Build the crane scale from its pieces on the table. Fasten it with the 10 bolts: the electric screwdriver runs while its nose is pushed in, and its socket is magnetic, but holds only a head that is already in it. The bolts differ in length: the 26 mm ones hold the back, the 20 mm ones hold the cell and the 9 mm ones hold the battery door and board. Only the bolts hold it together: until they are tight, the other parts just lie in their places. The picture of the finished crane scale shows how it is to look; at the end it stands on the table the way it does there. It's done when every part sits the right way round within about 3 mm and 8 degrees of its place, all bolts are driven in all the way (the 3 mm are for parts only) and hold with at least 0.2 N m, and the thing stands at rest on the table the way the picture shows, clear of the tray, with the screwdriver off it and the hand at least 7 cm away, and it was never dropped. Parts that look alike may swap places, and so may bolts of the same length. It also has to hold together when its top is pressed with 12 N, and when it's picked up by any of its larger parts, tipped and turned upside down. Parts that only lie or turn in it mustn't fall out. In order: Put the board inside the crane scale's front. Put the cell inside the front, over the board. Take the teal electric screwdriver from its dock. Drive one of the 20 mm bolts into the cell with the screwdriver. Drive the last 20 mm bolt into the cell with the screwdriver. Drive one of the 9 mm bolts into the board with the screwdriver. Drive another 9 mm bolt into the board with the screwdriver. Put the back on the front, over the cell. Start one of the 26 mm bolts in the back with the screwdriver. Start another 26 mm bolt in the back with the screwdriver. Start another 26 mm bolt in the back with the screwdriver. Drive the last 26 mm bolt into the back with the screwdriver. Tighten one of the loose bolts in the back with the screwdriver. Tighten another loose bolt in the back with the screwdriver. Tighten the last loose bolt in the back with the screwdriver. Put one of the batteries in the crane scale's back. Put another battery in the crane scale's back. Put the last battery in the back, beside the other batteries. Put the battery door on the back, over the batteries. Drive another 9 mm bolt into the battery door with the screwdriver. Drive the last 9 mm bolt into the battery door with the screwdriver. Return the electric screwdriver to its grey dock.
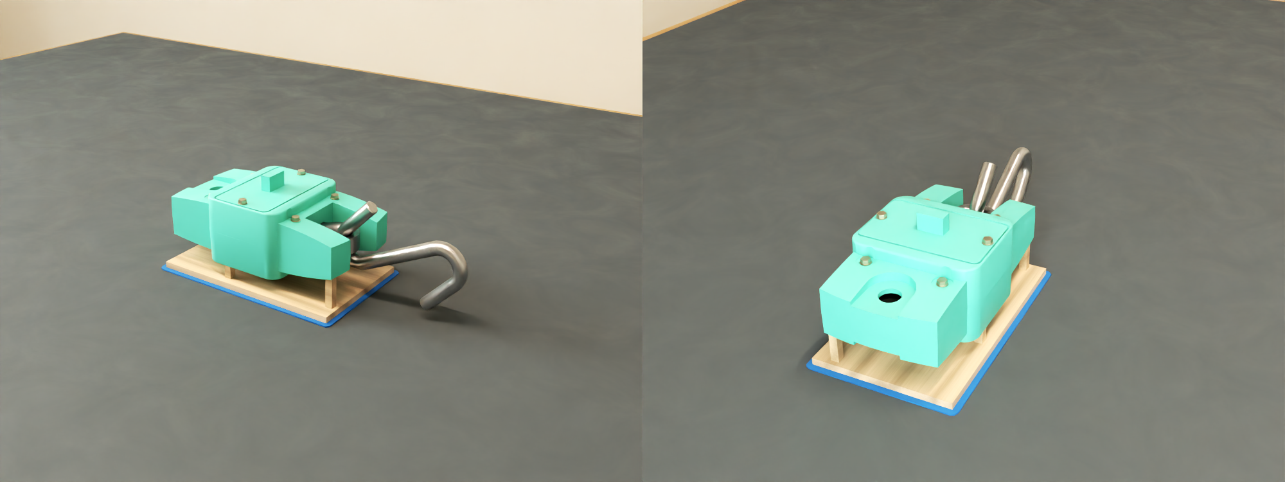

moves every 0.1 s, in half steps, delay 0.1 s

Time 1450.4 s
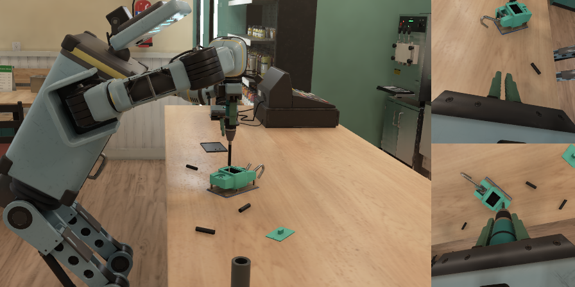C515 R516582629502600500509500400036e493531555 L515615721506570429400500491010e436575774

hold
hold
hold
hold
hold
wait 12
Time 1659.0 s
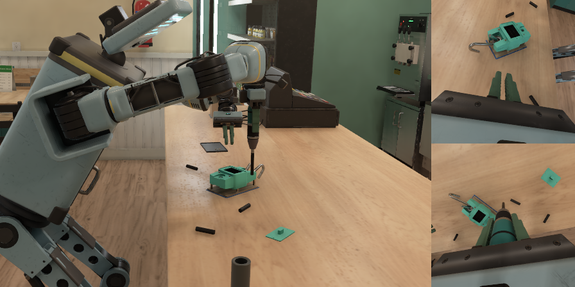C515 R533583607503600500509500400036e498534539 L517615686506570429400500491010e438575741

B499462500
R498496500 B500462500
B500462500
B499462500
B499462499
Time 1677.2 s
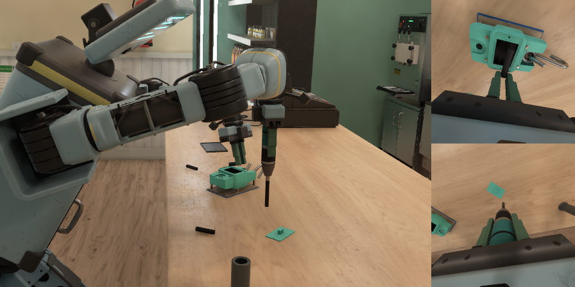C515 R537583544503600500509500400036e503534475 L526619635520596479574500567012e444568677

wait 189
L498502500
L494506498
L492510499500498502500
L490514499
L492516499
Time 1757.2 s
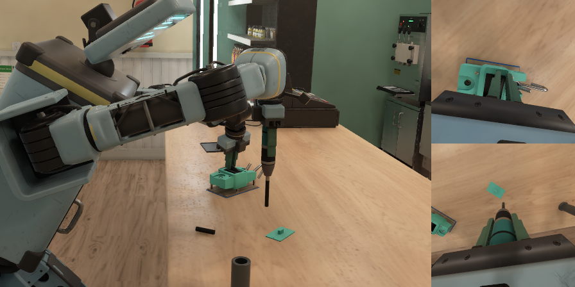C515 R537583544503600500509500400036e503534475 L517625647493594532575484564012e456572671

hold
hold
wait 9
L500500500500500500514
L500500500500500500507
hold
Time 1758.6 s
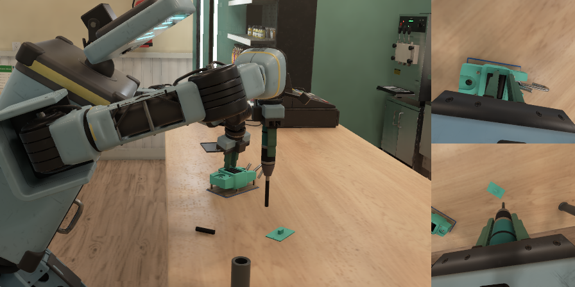C515 R537583544503600500509500400036e503534475 L517625647493594532575484564022e456572671

hold
hold
hold
hold
hold
hold
L500502500
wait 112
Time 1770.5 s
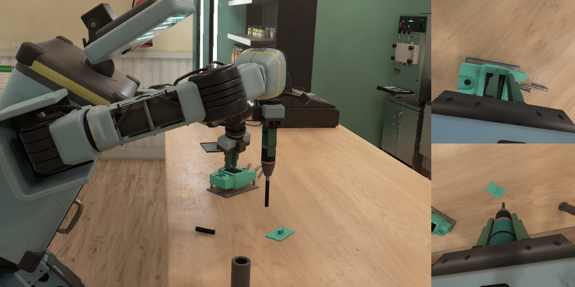C515 R537583544503600500509500400036e503534475 L517625647493594533575484564019e456572671

hold
hold
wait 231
L500500500
R495496492 L500494500
R489496481 L500486500
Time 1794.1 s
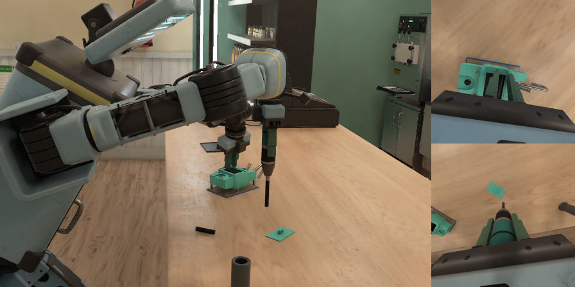C515 R537583544503600500509500400036e503534474 L517625647493594532575484564019e456572671

R481492463 L498474498
R472490448500500502500 L498468494500504500500
R465490432500500504500 L497472480496516504500
R462490420 L495480460493532511508
R460488417498500502500 L491494432491552515500
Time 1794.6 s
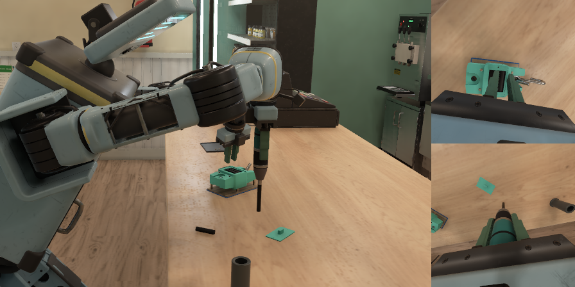C515 R530582531502600501509500400036e501533461 L517619644493595531581487557019e456570671

R460490419498500504500e472494420 L486508411487568519500e527500482
R465492426 L485518399485578521500
R470494438 L488520393485582519500
R479496457 L488522391485582519500
R486498475 L488522393485582517500
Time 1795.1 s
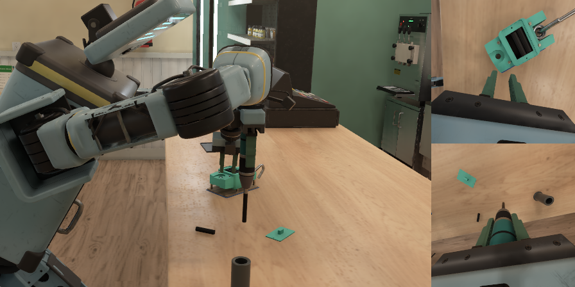C515 R521580511501600500509500400036e494533440 L513622618496597523599507492027e464571665

R493498488 L487522397485584515500e539512459
R498498496500500502500 L485522397485584513500
L485522395487584511500
L487524395487584509500
L487522395486584507500
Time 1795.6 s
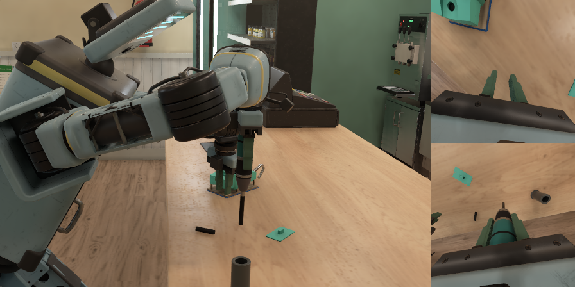C515 R520581509500600500509500400036e493533437 L509629586498599512554512417027e478577649

L485522397486584507500e538510441
L485520401488584505500
L485518405488582503500
L486518415490572501500
L491518428492560499500
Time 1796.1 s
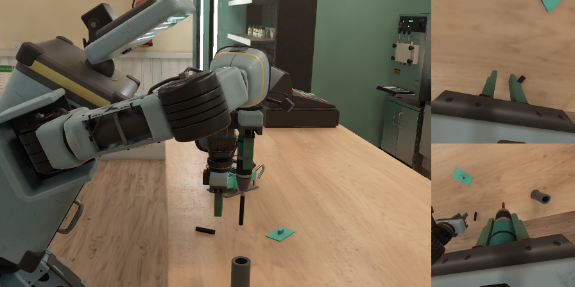C515 R520580509500600500509500400036e493533437 L505634559499600503480503402027e487580633

L495514450494542498500
L496506470496524500500
L497502488498510500500
hold
hold
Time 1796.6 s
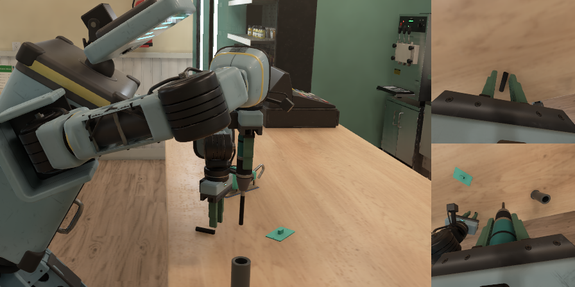C515 R520580509500600500509500400036e493533437 L504636552500600500459500409027e489581627

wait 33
L500500498
hold
L500504496
L497508492
L497508492498500500500
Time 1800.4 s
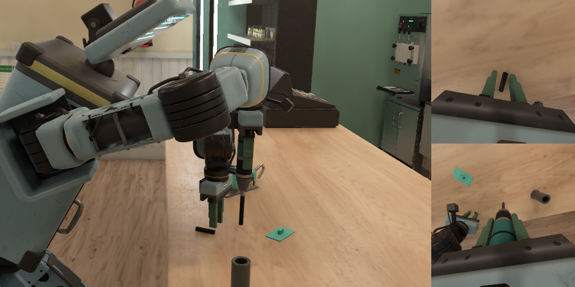C515 R520580509500600500509500400036e493533437 L504636551500600500459500409027e489582627

L498510494
L500512496
L500514496
L500514498
L498514500
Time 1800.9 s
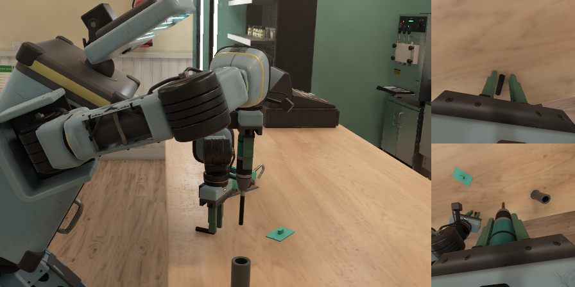C515 R520580509500600500509500400036e493533437 L504640550500600499459499409027e489584626

L498510500
L500506500
L500504498
hold
hold
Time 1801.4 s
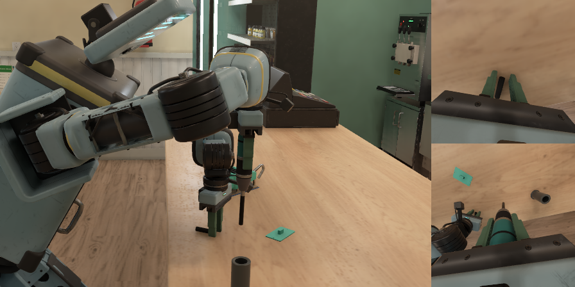C515 R520580509500600500509500400036e493533437 L503642549500600499459499409027e488585625

L500498500500500500493
hold
L500500500500500500493
L500500500500500500493
L498500500500500500493
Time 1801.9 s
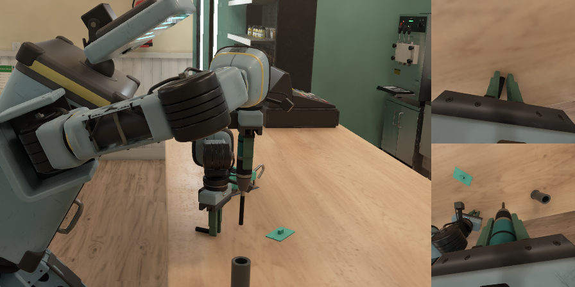C515 R520580509500600500509500400036e493533437 L503642549500600499459499409016e488585625

hold
L500500502500500500495
hold
hold
hold
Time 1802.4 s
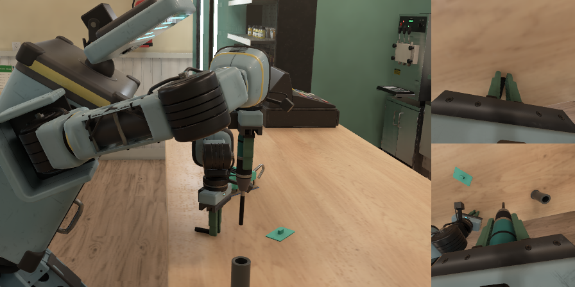C515 R520580509500600500509500400036e493533437 L503642550500600499459499409012e488585626

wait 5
L500496498
L500490498
L498478500
L498466502
L499460514502490502500
L500462528502476504500
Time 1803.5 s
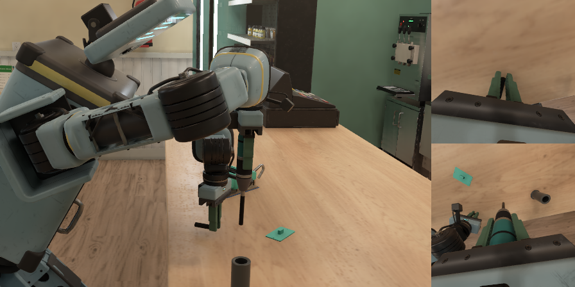C515 R520580509500600500509500400036e493533437 L503637549500600499459499409012e489583626

L503468548502458504500
L503478570504440506500e480486556
L504484586507426508500
L507484594507420510500
L507484598509418509500
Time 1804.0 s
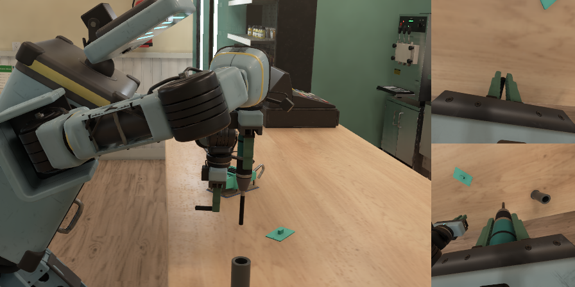C515 R520580509500600500509500400036e493533437 L504630565495600502505502400012e485579638

L507482602513418507500
L509482602514418505500e460480561
L509480600514418505500
L507480602515418507500
L507480602517420507500
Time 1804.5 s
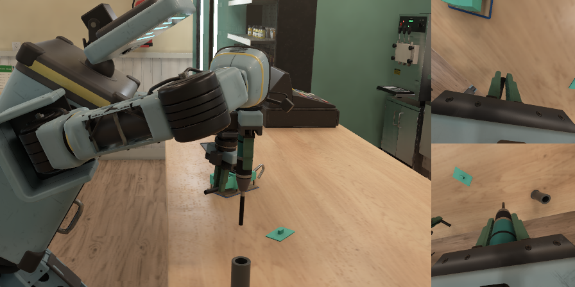C515 R520581509500600500509500400036e493534437 L506625592486599504574513434012e473575655

L507482600520420505500
L509484596522420504500e466478532
L509486596522420502500e468466530
L509488600522420502500e470466528
L507488598524422502500
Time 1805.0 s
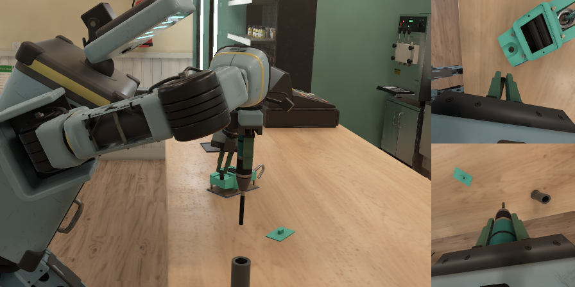C515 R520580509500600500509500400036e493533437 L509620620477597508597522508012e463569666

L506486592524426502500
L507490574520440501500
L506498552516458501500e494488504
L504504528510476501500
L503508510504490500500e502488500
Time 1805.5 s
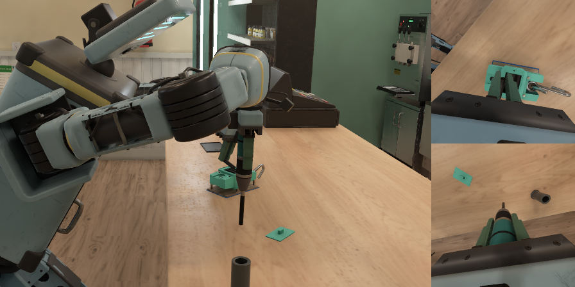C515 R520580509500600500509500400036e493533437 L511618642470595510573517566012e458565670

L500512500
L500506498
hold
hold
hold
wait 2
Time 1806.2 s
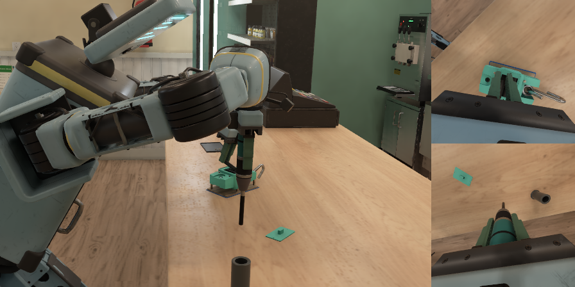C515 R520580509500600500509500400036e493533437 L511619643469595510570515570012e458564670

hold
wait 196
L500502500
L500504500500502500500
L500510500500504502500
L500514500500504502500
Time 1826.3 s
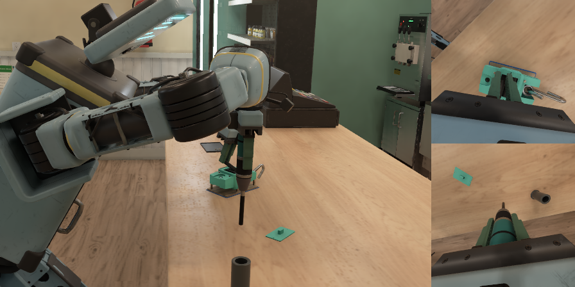C515 R520580509500600500509500400036e493533437 L511620643469595510571515569012e458564670

L500518502
L500518502
L500514500
L502510500500502500500
L502508498
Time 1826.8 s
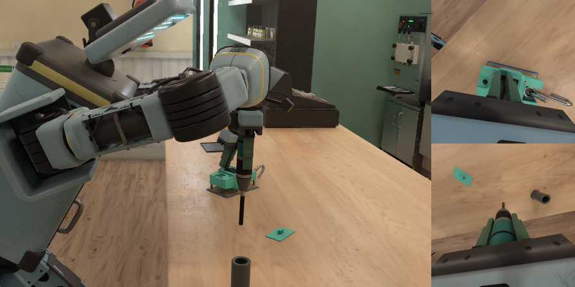C515 R520580509500600500509500400036e493533437 L511624643469594511572516568012e459566670

hold
L502502496
hold
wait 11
L502500496500500498514
L502500496500500498507
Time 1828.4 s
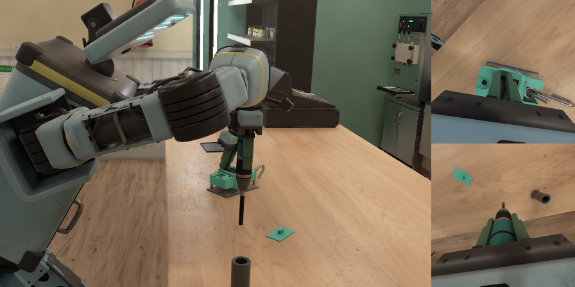C515 R519580509500600500509500400036e493533437 L511625643468594512572516568012e459566669

hold
hold
hold
hold
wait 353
L500494500
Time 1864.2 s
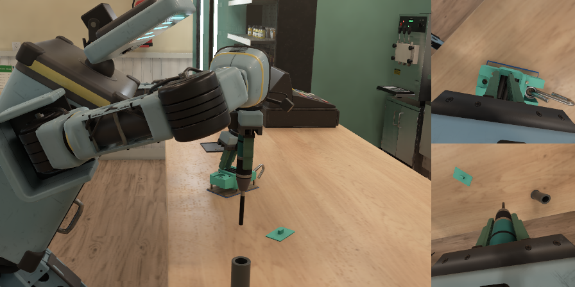C515 R520580509500600500509500400036e493533437 L511625642469594512572515568019e459566669

L500486500
L500474500
L502466496500496500500
L509470479502488498500
L517482457506478494503
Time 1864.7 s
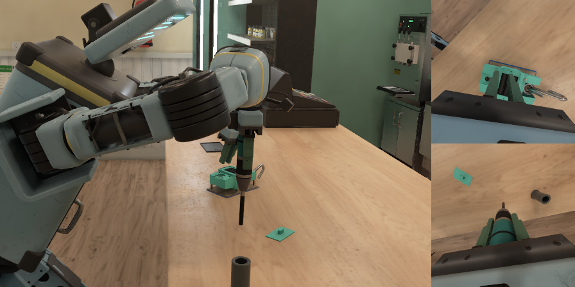C515 R520580509500600500509500400036e493533437 L512619642469595511570515569019e459565669

L527500432509466489500e536496473
L534514413509456487500
L539520405509450485500
L541522405509448485500
L543522405509448485500
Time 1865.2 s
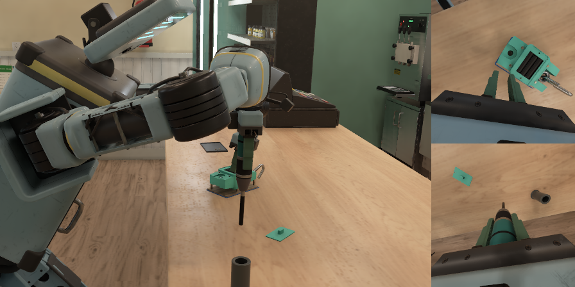C515 R520581509500600500509500400036e493533437 L521621620476597509540502592022e469566661

L543522405509448485500e550508442
L541520403507446485500
L539518403505446486500
L539518401505446488500
L539518399503446488500
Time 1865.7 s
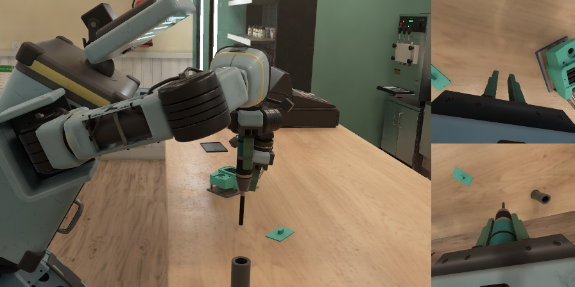C515 R520580509500600500509500400036e493533437 L534627591486599506485492599022e485570640

L541522399503448486500e535508423
L541524399501448486500
L543522401501446488500
L541520405499448488500
L534516417499454488500
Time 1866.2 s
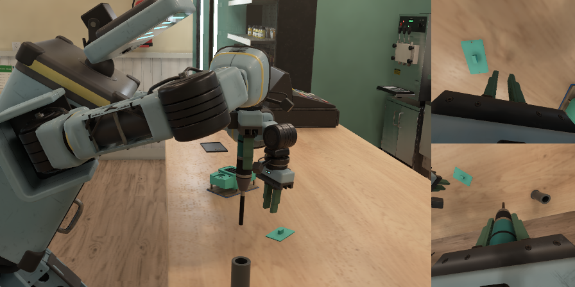C515 R520580509500600500509500400036e493533437 L544633566494600503442494581022e492573622

L526512436499462492500
L517508457498474494500
L510504473500486496500e504496476
L505502488500494498500
hold
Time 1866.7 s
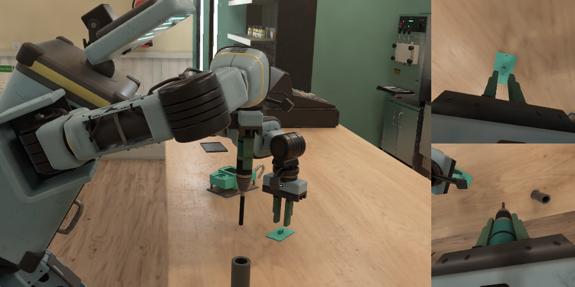C515 R520581509500600500509500400036e493534437 L549635552499600501423498564022e495574606

hold
hold
hold
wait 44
L500502500
L500504500
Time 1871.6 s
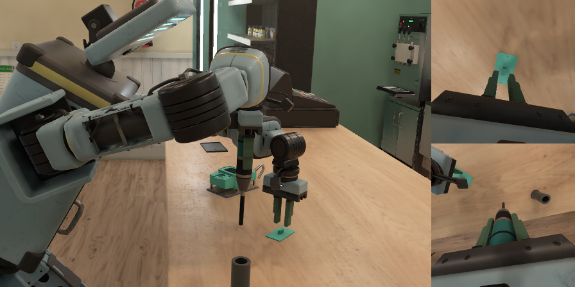C515 R520580509500600500509500400036e493534437 L549635552499600501423499563022e495574606

L500508500498500500500
L498510500498498498500
L496512502
L496514500
L498516500498500500500
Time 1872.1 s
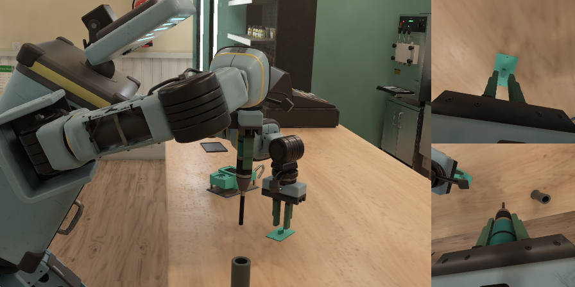C515 R520580509500600500509500400036e493534437 L549638553500600500422500563022e495576607

L500516500
L500516500
L500514498
L500510500
hold
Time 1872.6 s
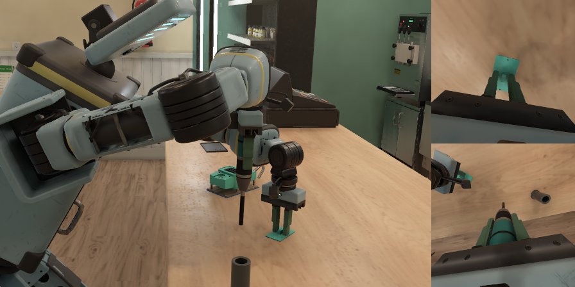C515 R520580509500600500509500400036e493534437 L549642552500600499422500563022e494578606

hold
L502500500500500500493
hold
L500500500500500500493
L498500500500500500494
hold
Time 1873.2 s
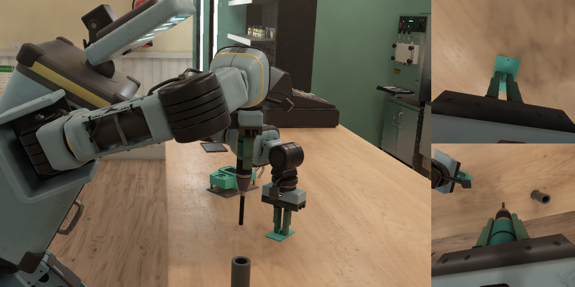C515 R520581509500600500509500400036e493534437 L549642552499600499422500563009e494578606

L500500500500500500497
hold
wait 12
L500498500
L502492502
L502478502
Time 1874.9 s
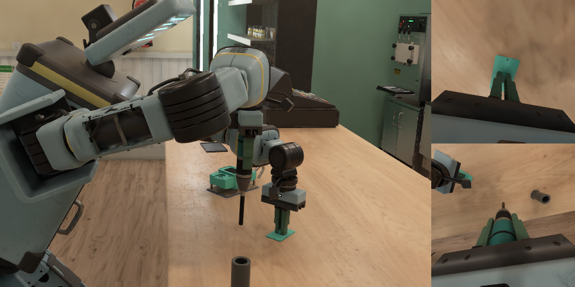C515 R520580509500600500509500400036e493534437 L549642552499600499422500563007e494578606

L500466500
L496456504500504500500
L493450515500512500500
L488444529500522500500e499466540
L483442541498532500500
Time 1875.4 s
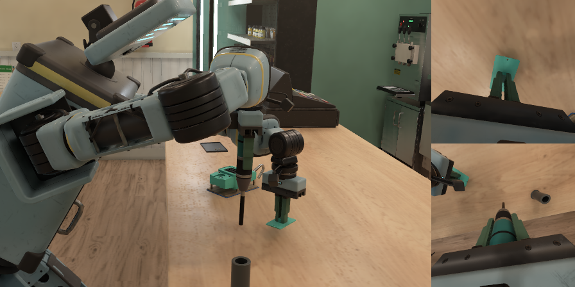C515 R520581509500600500509500400036e493534437 L549632554500600499425500566007e495574609

L480446554496538500500
L476462564498544500500
L473476576498548500500
L468492588498550500500
L465500597496552500500e458498591
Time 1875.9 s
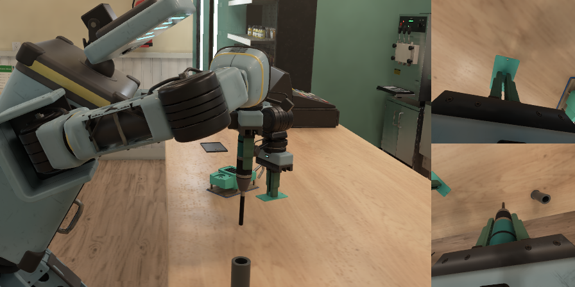C515 R520581509500600500509500400036e493534437 L543620570500600497455502589007e491568628

L465500599496554500500
L463498599496554500500
L461500601498554500500
L463498601498554498500
L465496599496554498500e439490568
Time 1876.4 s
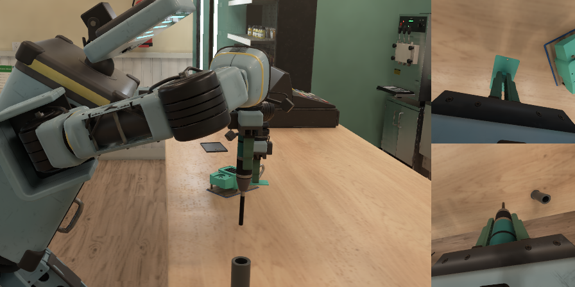C515 R520581509500600500509500400036e493533437 L533620597499600494504506600007e477568653

L467496599496554498500
L469498600498554498500
L471500600498552498500
L471504598496550496500
L476506584496544496500
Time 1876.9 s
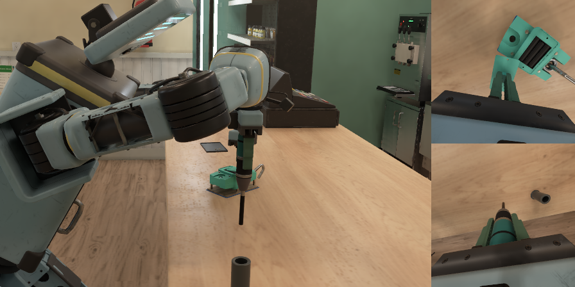C515 R520580509500600500509500400036e493534437 L524619624498600492553508585007e459567669

L482506563498534498500e463492521
L489506539500522500500
R500498500 L493508519
L496510504
L498508502
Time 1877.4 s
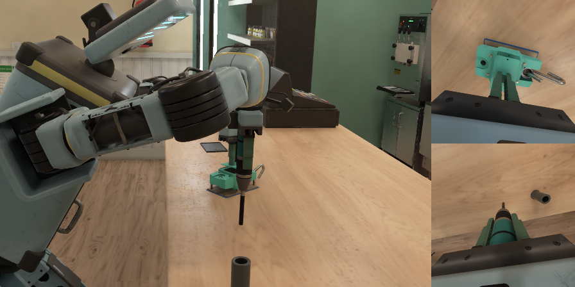C515 R520581509500600500509500400036e493533437 L519621639497599490574509567007e450566675

hold
hold
hold
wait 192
L500500500500502498500
L500502500502502498500
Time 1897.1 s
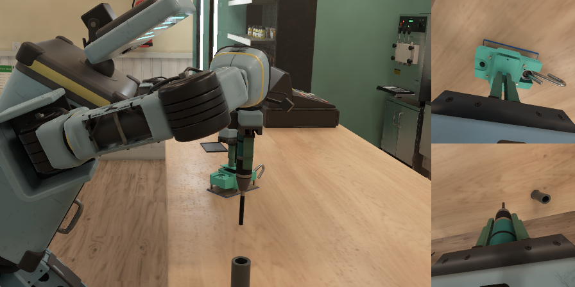C515 R520580509500600500509500400036e493533437 L519622640497600491574508567007e450566675

L500504500
L500506498502500500500
L500508500
L498506500
L498504502
